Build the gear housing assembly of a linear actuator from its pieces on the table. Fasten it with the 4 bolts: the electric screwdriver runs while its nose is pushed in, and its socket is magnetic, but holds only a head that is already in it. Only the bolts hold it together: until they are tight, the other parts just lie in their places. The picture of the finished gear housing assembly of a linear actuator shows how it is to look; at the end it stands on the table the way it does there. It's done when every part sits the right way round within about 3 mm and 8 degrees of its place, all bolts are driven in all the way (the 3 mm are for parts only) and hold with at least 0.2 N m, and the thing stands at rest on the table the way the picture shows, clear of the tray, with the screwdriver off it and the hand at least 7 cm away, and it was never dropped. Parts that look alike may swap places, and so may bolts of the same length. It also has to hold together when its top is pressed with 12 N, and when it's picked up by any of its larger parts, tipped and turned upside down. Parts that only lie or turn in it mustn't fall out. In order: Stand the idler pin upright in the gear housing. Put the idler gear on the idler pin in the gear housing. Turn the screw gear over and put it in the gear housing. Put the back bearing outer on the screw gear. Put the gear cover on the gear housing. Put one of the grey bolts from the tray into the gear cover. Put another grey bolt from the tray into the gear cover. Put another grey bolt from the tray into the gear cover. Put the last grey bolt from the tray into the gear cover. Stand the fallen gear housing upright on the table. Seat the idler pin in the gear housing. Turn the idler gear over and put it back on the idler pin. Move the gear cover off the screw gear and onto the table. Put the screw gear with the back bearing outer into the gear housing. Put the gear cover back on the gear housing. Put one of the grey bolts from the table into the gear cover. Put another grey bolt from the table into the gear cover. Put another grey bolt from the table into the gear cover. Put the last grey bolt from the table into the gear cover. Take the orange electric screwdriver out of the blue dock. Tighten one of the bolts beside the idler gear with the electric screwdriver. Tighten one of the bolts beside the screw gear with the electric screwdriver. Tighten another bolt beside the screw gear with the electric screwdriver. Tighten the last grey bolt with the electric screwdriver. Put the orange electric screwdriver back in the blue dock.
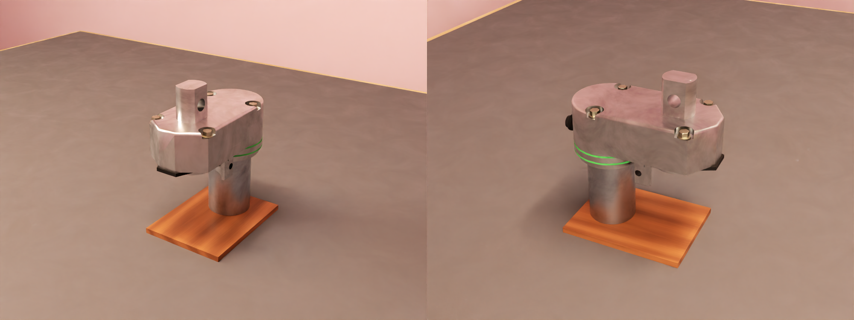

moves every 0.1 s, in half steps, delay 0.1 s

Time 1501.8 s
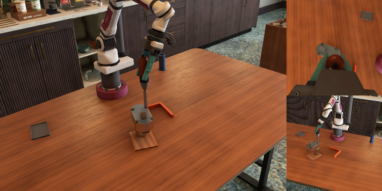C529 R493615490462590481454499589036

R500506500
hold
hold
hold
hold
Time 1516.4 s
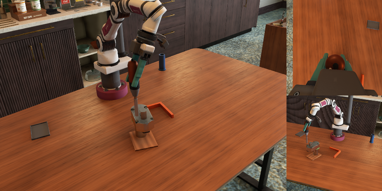C529 R484609466462591481454500589036

hold
hold
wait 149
R500500500
R500502500
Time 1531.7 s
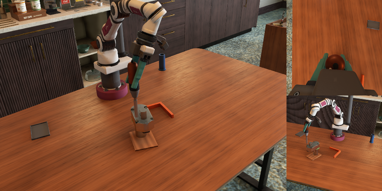C529 R484610465462591481454500589036

R497504499
R497506499
R498510501
R501510502
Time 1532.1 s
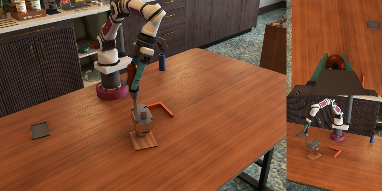C529 R484611465462591481454500589036

R501508502
R500506500
R500506500
R500506500
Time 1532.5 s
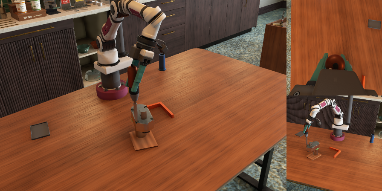C529 R484613465462590481454500589036

R500506500
R498508501
R498508501
R500508500
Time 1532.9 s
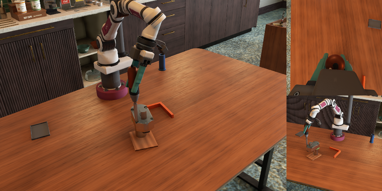C529 R484614466462591481454500589036

hold
R500506500
hold
R499504498
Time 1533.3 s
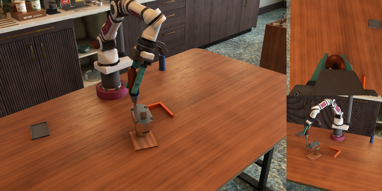C529 R484615466462591481454500589036

R499504498
R500506500
hold
hold
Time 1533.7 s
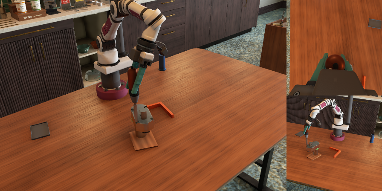C529 R484615466462591481454500589036

hold
R499506498
hold
hold
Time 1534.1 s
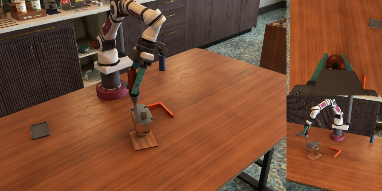C529 R484615466462591481454500589036

hold
R500506500
hold
R500506500
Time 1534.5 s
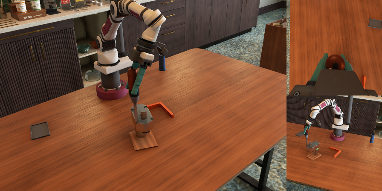C529 R484616466462591481454500589036

hold
R499506498
hold
R499506498
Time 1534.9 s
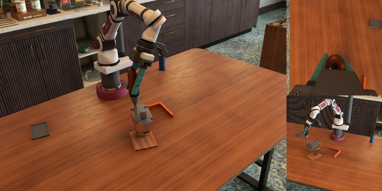C529 R484616466462591481454500589036

hold
R500506500
R500506500
R500506500
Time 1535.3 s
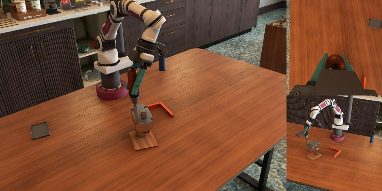C529 R484616466462591481454500589036

hold
R500506500
hold
R501506497
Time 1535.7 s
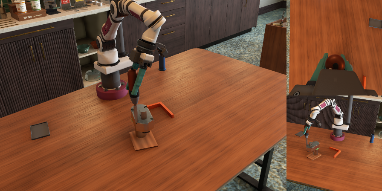C529 R484616466462591481454500589036

hold
R500506500
R500506500
hold
